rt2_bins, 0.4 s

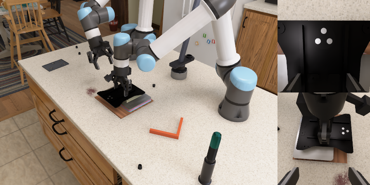R 440 -156 166, -5 46 -88, 100 9 -1, 85. L 436 -21 71, 4 -1 -100, 2 -100 2, 75. Camera 1036 817 761, -54 -62 -57, -76 65 1

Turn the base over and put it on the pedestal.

0 128 128 128 128 128 128 0 128 128 124 128 128 128 60
